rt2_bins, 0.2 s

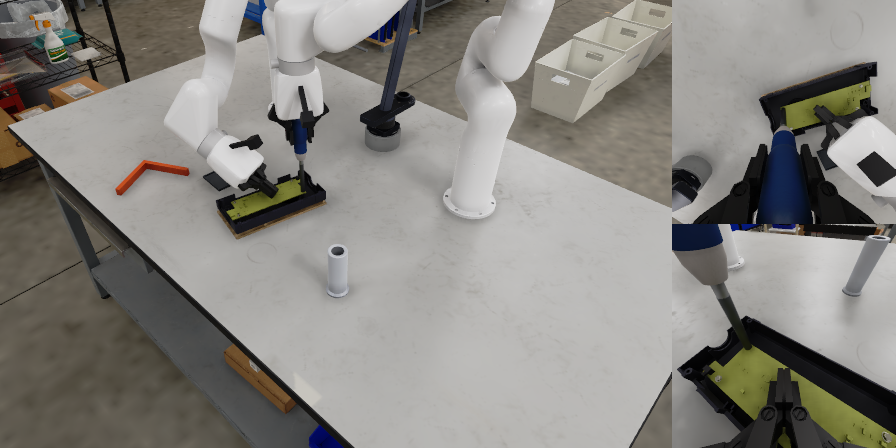R 408 -13 55, -30 80 -52, 94 35 0, 0. L 337 32 196, 1 0 -100, 86 -51 0, 34. Camera 1011 800 818, -54 -52 -66, -70 72 0

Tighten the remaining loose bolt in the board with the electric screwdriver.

0 128 128 128 128 128 128 255 128 128 131 128 128 128 255
